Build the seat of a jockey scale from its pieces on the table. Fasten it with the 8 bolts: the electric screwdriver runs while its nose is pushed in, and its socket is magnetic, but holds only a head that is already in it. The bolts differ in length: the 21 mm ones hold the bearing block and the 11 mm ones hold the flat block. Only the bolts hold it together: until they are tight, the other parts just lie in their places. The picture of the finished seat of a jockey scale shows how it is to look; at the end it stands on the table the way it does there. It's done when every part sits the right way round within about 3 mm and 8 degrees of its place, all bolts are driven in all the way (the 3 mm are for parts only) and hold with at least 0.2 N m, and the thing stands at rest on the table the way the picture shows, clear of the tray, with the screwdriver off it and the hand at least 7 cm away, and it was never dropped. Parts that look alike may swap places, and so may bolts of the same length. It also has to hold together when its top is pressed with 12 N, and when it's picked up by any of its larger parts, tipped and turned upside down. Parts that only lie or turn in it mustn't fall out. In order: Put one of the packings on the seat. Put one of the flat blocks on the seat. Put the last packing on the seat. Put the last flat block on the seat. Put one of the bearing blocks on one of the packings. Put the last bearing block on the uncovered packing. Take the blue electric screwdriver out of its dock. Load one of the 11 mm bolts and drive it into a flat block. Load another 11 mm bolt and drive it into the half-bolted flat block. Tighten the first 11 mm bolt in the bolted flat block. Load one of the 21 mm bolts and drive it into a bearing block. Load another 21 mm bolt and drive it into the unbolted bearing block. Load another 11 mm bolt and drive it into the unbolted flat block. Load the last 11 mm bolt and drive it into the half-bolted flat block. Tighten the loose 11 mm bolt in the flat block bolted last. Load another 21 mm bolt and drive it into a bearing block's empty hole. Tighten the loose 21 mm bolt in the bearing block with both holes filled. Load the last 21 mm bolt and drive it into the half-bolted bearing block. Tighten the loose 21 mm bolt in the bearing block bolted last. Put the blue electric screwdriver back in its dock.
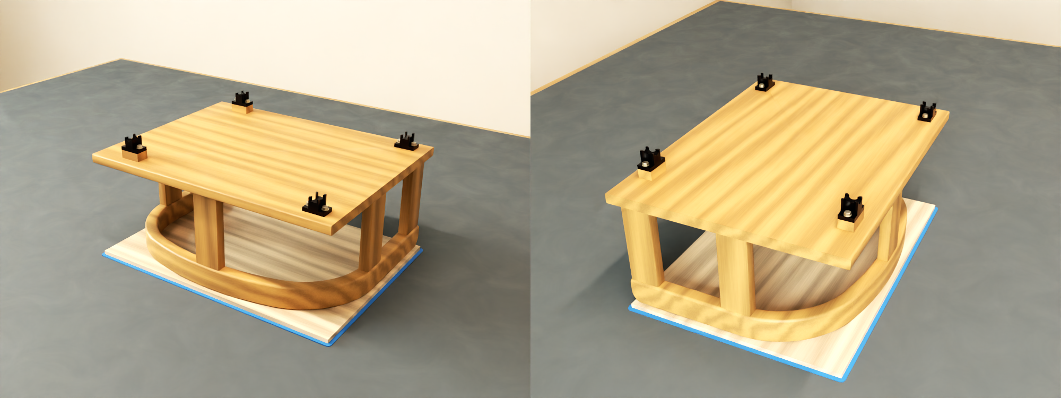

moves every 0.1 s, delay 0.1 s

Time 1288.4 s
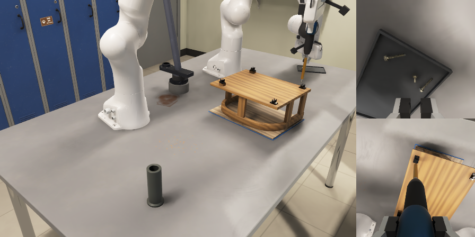C528 R618564538502600499450500413034e498502526 L680644689500600500471500596010e614502674

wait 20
R500500500
R500502500 L499502499
R500505500 L497505498
R500507500 L493508497
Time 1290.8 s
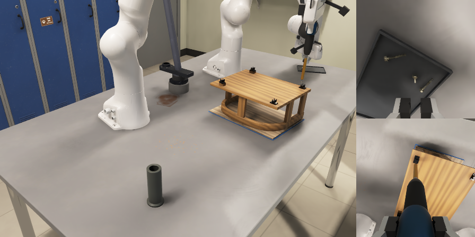C528 R618565538502600499450500413034e498502526 L680645688500600500471500596010e614502674

R500507500 L491509497500499500500
R500505501 L491509498
R500503500 L493509498
R500502500 L496508499
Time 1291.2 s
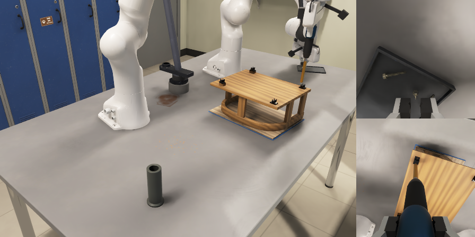C528 R618568538502600499450500413034e498502526 L676648687500600500470500595010e616503674

R500502500 L498506499
L499505500
R500501500 L500504500
R500501500 L500503500
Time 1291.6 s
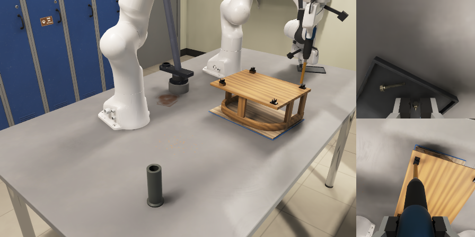C528 R618569538502600499450500413034e498502526 L675651687500600500470500595010e618505675

R500502500 L500502500
R500502500
R500502500
hold
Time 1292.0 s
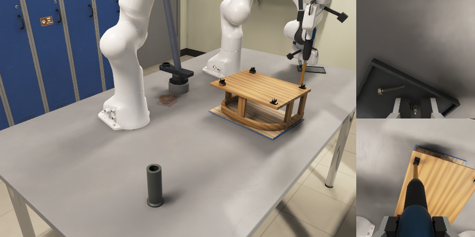C528 R618570538502600499450500413034e499502526 L675652687500600500470500595010e619505675

hold
L500500500500500500497
hold
hold
hold
